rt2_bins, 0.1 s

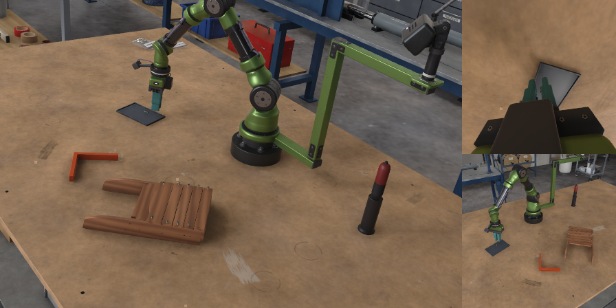R 149 -378 798, 3 -4 -100, 72 70 -1, 14. Camera 1159 1131 1696, -59 -63 -51, -77 62 11

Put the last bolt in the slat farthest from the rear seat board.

0 134 122 127 128 128 129 217
